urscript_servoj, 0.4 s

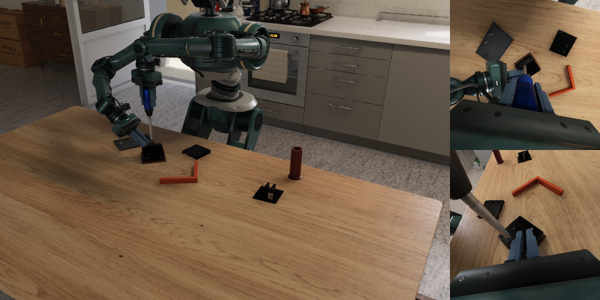R joints 56 39 -77 91 -69 52 -68, 437 -27 826, -12 78 -61, 99 16 0, 8. L joints 103 12 -97 97 -78 84 -97, 401 -22 980, 0 0 -100, 2 100 0, 35. Torso joints 371. Base. Camera 1525 1064 1551, -74 -49 -45, -55 83 0
servoj([0.9766, 0.6776, -1.3445, 1.5892, -1.1960, 0.9084, -1.1933]) # right
rq_move(237) # right
servoj([1.8002, 0.2085, -1.6932, 1.6990, -1.3564, 1.4689, -1.6946]) # left
rq_move(174) # left
set_torso([0.371])
set_base([0.000, 0.000, 0.0000])

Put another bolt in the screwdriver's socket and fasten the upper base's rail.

servoj([0.9778, 0.6747, -1.3527, 1.5860, -1.2059, 0.9084, -1.1858]) # right
rq_move(235) # right
servoj([1.7959, 0.2068, -1.6960, 1.6939, -1.3607, 1.4663, -1.6981]) # left
rq_move(255) # left
